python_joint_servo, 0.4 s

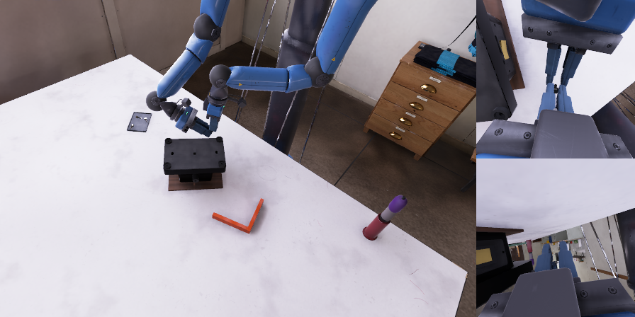R joints 5 14 42 48 -100 44, 347 -74 57, -45 77 -45, -87 -50 0, 15. L joints -46 0 90 1 -86 -14, 338 -57 88, 4 -7 -100, -87 -50 0, 8. Torso joints 804. Base. Camera 935 494 835, -54 -38 -75, -65 75 9
right.servo_j([0.083, 0.245, 0.740, 0.839, -1.744, 0.766])
right.gripper.move(0.015)
left.servo_j([-0.802, 0.005, 1.575, 0.021, -1.497, -0.246])
left.gripper.move(0.008)
torso.move(0.804)
base.move(0.000, 0.000, 0.000)

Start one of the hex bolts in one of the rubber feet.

right.servo_j([0.175, 0.289, 0.768, 0.738, -1.798, 0.424])
right.gripper.move(0.010)
left.servo_j([-0.731, 0.021, 1.710, 0.020, -1.659, -0.219])
left.gripper.move(0.000)
